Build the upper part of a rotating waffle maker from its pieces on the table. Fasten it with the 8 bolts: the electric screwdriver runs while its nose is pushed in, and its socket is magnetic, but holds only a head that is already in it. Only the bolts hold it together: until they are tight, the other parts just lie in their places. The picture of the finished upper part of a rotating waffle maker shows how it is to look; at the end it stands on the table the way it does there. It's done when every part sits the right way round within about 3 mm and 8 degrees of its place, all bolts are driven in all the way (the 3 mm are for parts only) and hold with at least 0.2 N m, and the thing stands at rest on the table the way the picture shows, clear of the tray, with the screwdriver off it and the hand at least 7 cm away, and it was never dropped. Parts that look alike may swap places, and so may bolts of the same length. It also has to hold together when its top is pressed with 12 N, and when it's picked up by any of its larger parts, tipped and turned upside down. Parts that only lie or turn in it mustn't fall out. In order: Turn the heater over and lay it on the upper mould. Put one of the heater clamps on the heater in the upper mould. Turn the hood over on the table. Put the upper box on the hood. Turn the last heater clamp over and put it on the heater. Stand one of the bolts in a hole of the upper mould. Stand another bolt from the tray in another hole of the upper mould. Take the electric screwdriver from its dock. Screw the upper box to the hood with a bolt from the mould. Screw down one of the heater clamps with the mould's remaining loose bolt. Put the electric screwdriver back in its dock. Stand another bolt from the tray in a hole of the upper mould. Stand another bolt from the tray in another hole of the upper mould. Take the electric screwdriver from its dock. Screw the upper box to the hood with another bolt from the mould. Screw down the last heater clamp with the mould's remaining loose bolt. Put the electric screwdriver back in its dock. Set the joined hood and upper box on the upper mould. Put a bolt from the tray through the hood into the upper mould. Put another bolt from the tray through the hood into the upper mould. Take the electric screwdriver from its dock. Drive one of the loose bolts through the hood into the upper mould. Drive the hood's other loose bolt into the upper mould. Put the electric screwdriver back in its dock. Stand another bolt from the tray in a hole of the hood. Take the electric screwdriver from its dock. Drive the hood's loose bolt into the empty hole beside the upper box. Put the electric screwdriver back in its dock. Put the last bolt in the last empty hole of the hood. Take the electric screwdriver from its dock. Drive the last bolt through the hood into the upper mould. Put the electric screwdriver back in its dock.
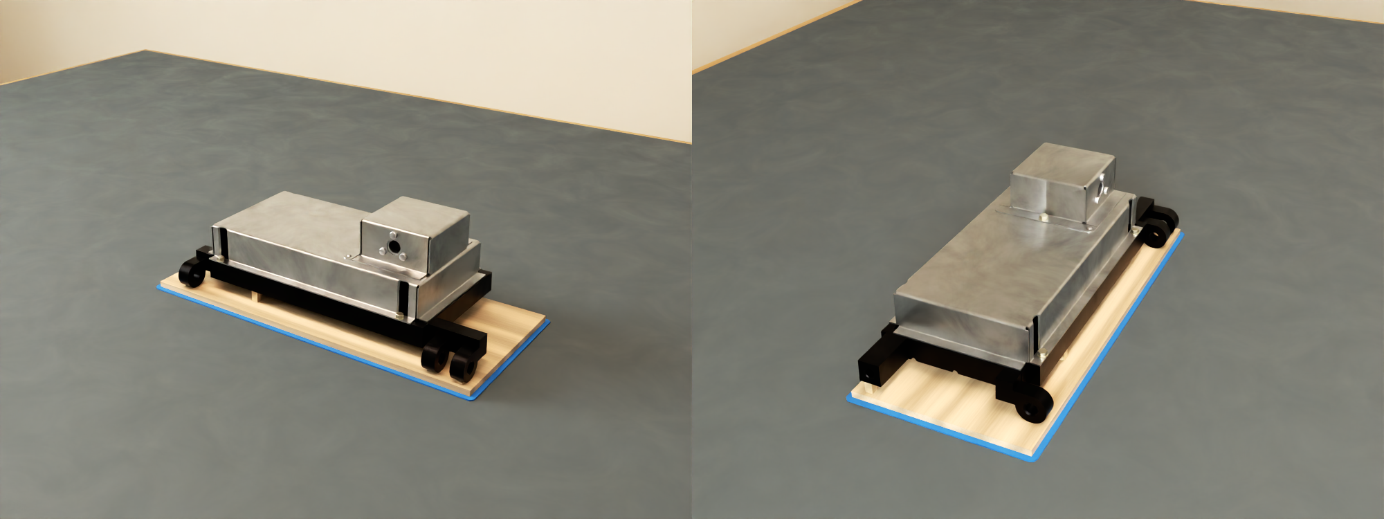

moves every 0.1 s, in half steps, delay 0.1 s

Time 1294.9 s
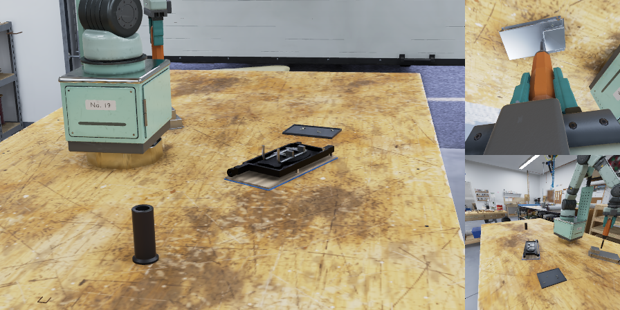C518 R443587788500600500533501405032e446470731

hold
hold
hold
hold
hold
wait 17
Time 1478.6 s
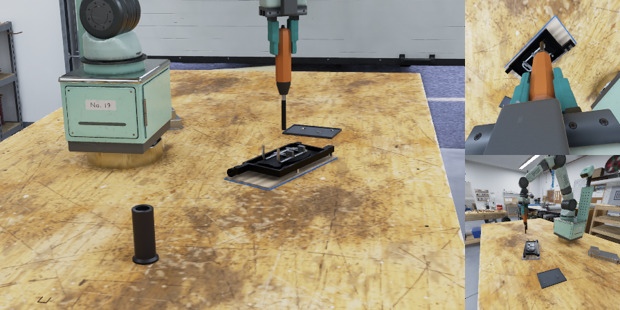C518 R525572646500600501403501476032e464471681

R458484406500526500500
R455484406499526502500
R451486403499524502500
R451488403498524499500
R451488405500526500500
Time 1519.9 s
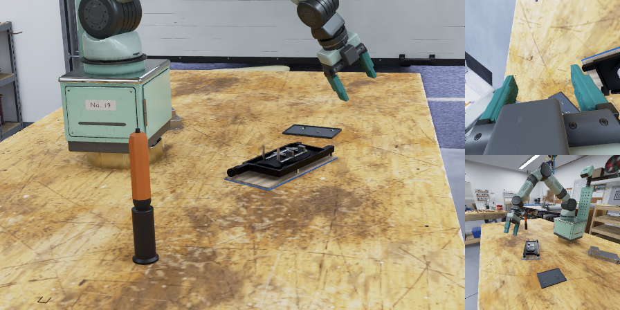C518 R575600687545585527425553460080e490493670

R489512610497482497500
R486514608497482497500
R483514605497482497500
R476512602497482497500
R470512600496482499500
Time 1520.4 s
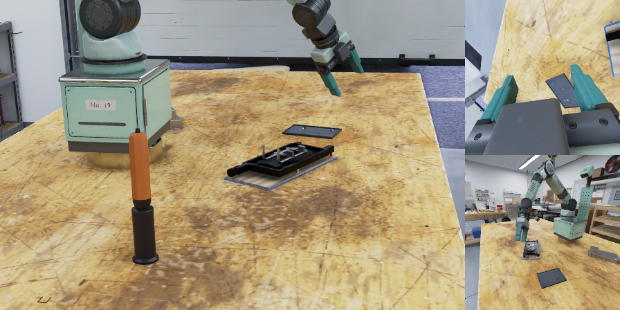C518 R572603713543585531433553448080e494493681

R466514599496482499500
R460516602497482500500
R453518598494482501500
R445518595494482501500
R438516589494482501500
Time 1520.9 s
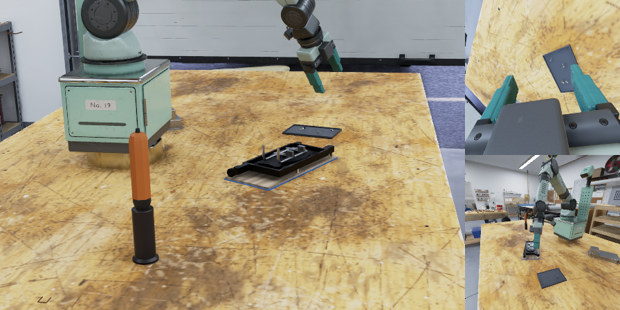C518 R561607739538586534443551436080e495493695

R435514582493482502500
R433514582493480502500
R428516581493478502500
R423520574492480501500
R419522568490480502500
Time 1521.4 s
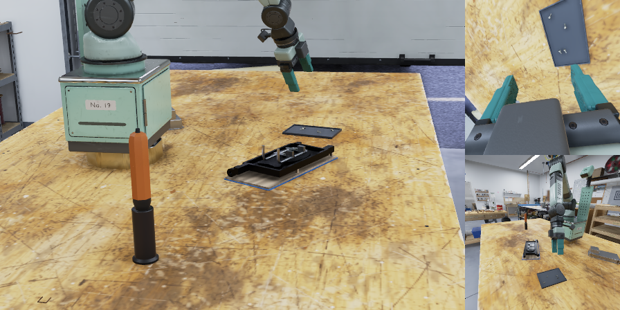C518 R544611761531588535455546424080e493491711

R415522565490478502500
R414520561490478502500
R411518554489478504500
R404518551489478504500
R402518544489478504500
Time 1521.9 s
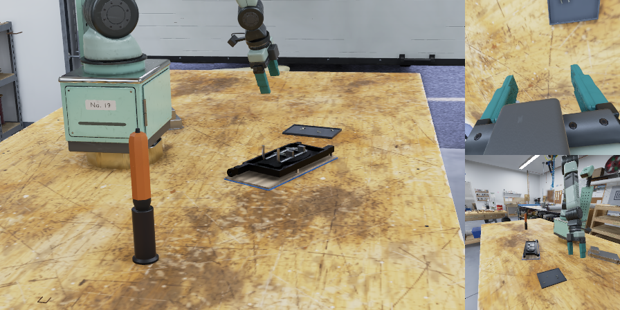C518 R522617777522592532470537412080e485490729

R402518534487478503500
R400518527486476504500
R398518520486476504500
R390516514486474504500
R388514507485474503500
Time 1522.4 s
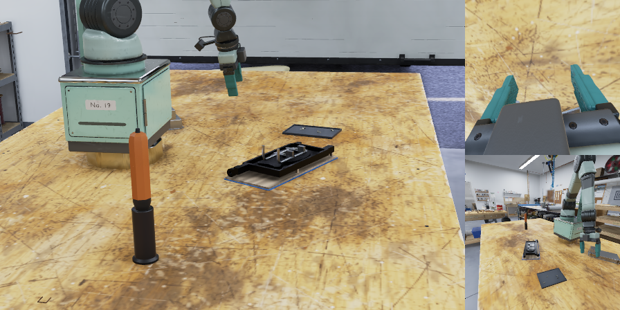C518 R495622785513596525488526404080e471489745

R392514502483474504500
R393514498483474504500
R393514492483474504500
R396512482483474504500
R395512473482472506500
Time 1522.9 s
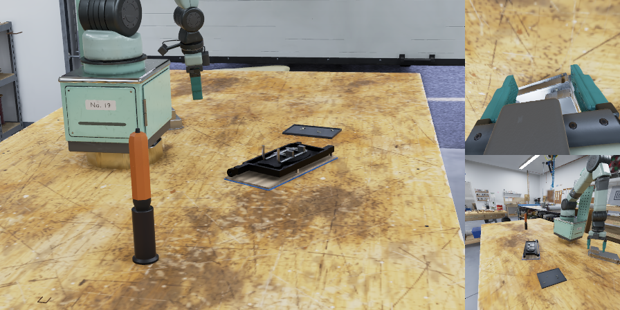C518 R467625784505599513511512401080e450489758

R408514471483474504500
R425522475485478503500
R444526483490484502500
R471524491496492502500
R490518497499496502500
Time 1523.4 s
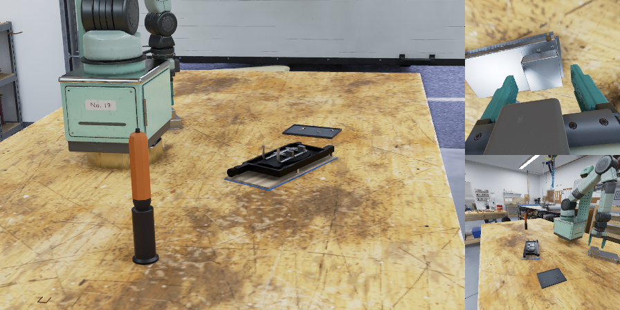C518 R446631778500600501530501405080e439492764

hold
hold
hold
hold
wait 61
R500504500
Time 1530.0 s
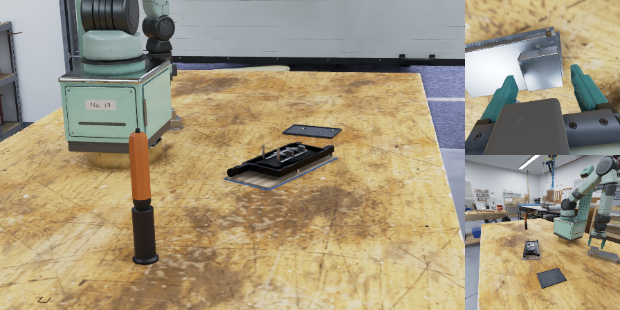C518 R446632778500600501531501405080e440493765

R500508503
R500516503499500502500
R502522501
R500526500
R500526500
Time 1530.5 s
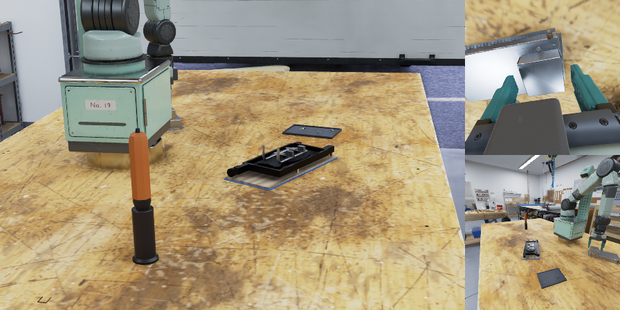C518 R446637779499600500531500405080e442497767

R500522500
R499516502
R500508500
hold
R500500500
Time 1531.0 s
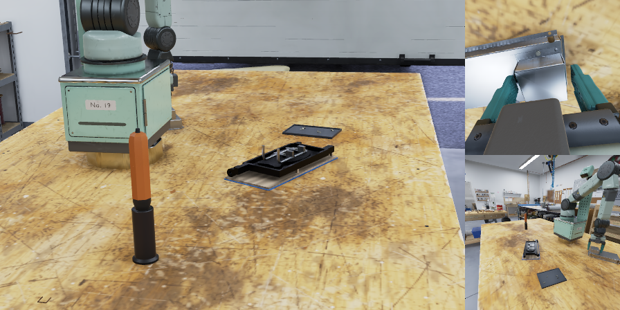C518 R446640779499600500531500405080e444500769

R500500500500500500460
R500500500500500500460
R500500500500500500460
R500500500500500500460
R500500500500500500460
R500500500500500500490
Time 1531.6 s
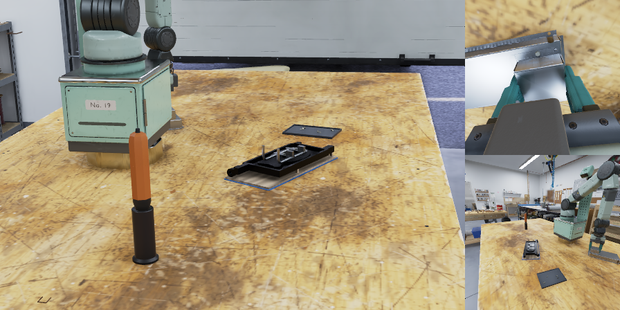C518 R446640779499600500531500405060e444500769

R500500500500500500490
R500500500500500500490
hold
hold
hold
hold
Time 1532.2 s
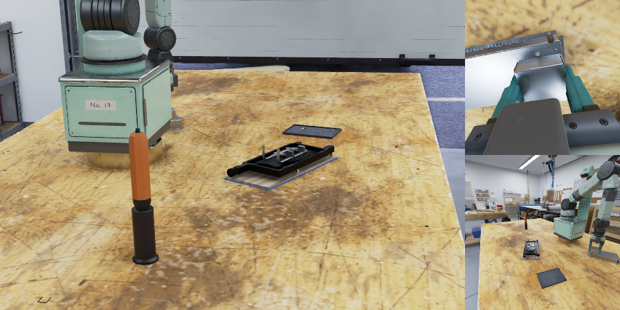C518 R446640779499600500531500405059e444500769

hold
hold
R499500502
hold
hold
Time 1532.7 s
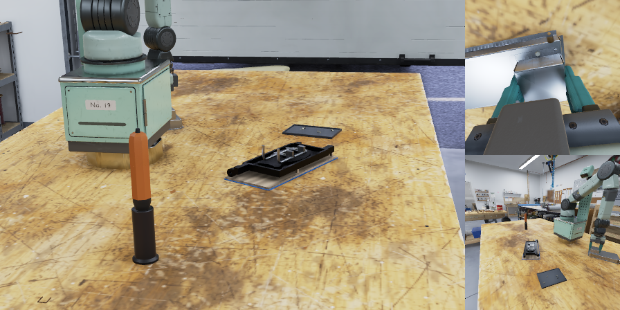C518 R446640779499600500531500405059e444500769

hold
hold
hold
hold
hold
hold
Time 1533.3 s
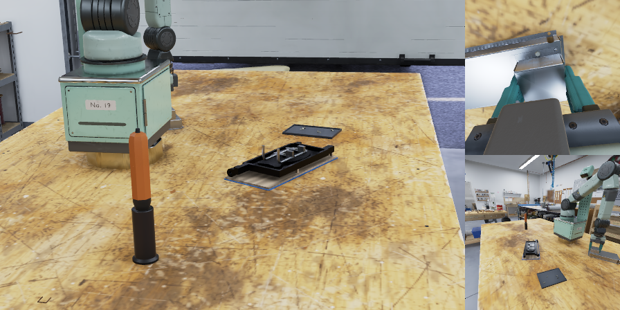C518 R446640779499600500531500405059e444500769

hold
hold
hold
hold
hold
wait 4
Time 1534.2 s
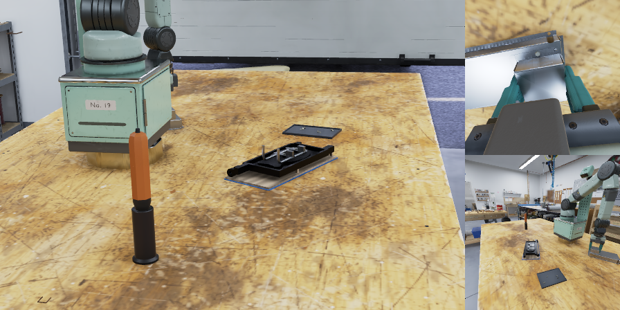C518 R446640779500600500531500405059e444500769

hold
hold
hold
hold
hold
hold
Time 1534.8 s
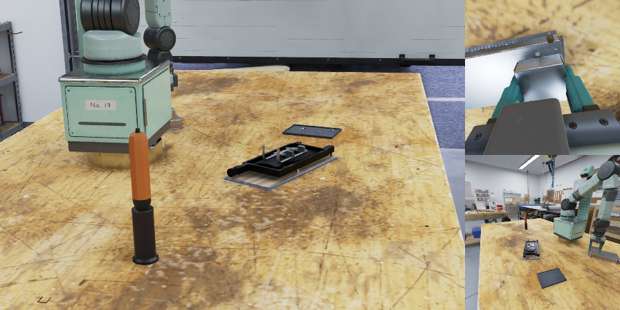C518 R446640779499600500531500405059e444500770

hold
hold
hold
hold
hold
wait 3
